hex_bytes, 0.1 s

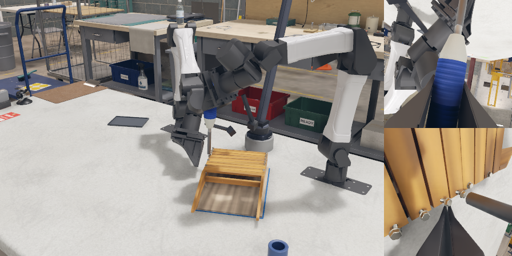R 5 575 1109, -22 77 -60, -10 -63 -77, 3. L 44 388 1098, -63 46 62, -70 0 -71, 37. Camera 618, -1 38 92, 100 2 0

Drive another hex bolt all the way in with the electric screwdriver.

8017FB7FF800800800F77800800800800800800A34
